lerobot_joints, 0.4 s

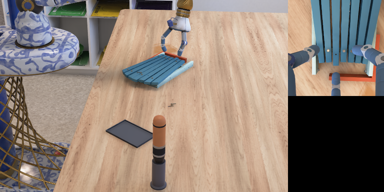R joints -6 76 38 37 -48 92 -87, 633 121 76, -18 -29 -94, -48 86 -17, 70, tips 0 -43 147, 37 21 146, -37 21 147. Torso joints 522. Base. Camera 632 -1795 903, -6 87 -48, 100 7 0
{"j1.pos": -6.1, "j2.pos": 76.3, "j3.pos": 38.2, "j4.pos": 37.4, "j5.pos": -48.0, "j6.pos": 91.7, "j7.pos": -87.4, "grip.pos": 49, "thumb_x.pos": 0.0, "thumb_y.pos": -43.2, "thumb_z.pos": 146.9, "index_x.pos": 37.1, "index_y.pos": 21.3, "index_z.pos": 146.5, "middle_x.pos": -37.0, "middle_y.pos": 21.3, "middle_z.pos": 146.6, "t1.pos": 521.6, "forward.pos": 0.0, "left.pos": 0.0, "turn_left.pos": 0.0}

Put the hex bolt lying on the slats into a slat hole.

{"j1.pos": -5.9, "j2.pos": 77.0, "j3.pos": 37.9, "j4.pos": 38.0, "j5.pos": -48.1, "j6.pos": 90.5, "j7.pos": -87.1, "grip.pos": 49, "thumb_x.pos": 0.0, "thumb_y.pos": -43.1, "thumb_z.pos": 146.9, "index_x.pos": 36.9, "index_y.pos": 21.9, "index_z.pos": 146.4, "middle_x.pos": -37.1, "middle_y.pos": 21.2, "middle_z.pos": 146.6, "t1.pos": 521.6, "forward.pos": -0.2, "left.pos": 0.2, "turn_left.pos": 0.0}
